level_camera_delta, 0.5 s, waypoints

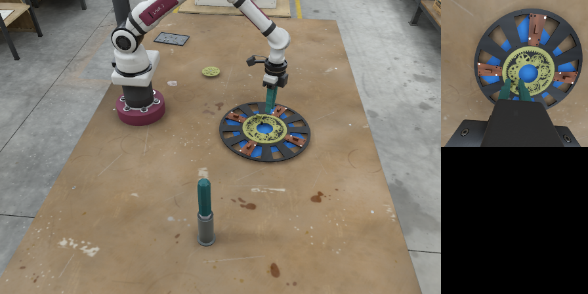R 169 731 961, -1 100 -2, -52 -2 -85, 17. Camera 1563, 0 69 72, 100 0 0

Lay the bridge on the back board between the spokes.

R476496512501500499500
